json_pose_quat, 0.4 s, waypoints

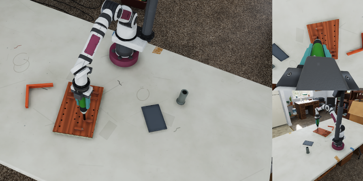R 486 -1 167, -1 0 -100, 0 -100 0, 34. Camera 1062 356 1255, -56 -13 -82, -37 92 11
{"arm": {"position": [0.486, -0.001, 0.167], "rotation": [0.000, 1.000, 0.001, -0.003], "gripper": 0.034}}

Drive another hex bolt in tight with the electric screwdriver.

{"arm": {"position": [0.486, -0.001, 0.166], "gripper": 0.000}}
